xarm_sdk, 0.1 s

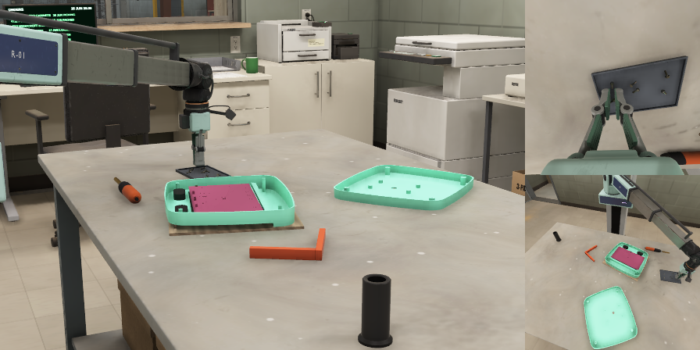R 723 683 31, 0 0 -100, -6 -100 0, 7. Base. Camera 56 -1239 473, 40 89 -23, 91 -41 -1
arm.set_servo_cartesian([723.0, 683.4, 31.0, 179.9, 0.1, -3.4])
arm.set_gripper_position(65)
base.move(0.0, 0.0, 0.0)

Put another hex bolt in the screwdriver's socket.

arm.set_servo_cartesian([723.7, 684.1, 19.2, 179.9, 0.1, -4.3])
arm.set_gripper_position(77)
base.move(0.0, -0.1, 0.0)
